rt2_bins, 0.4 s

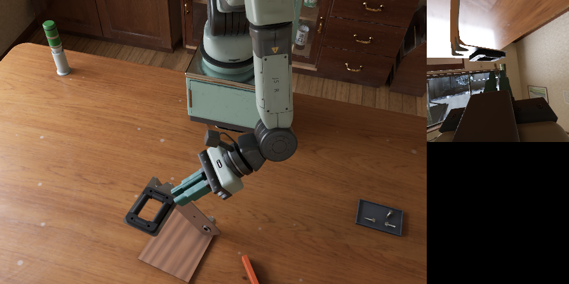R 469 -17 253, 47 -72 -51, 82 57 -5, 11. Camera 923 170 1002, -62 -16 -77, -26 96 1

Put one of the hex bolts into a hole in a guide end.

0 127 125 128 128 128 128 254
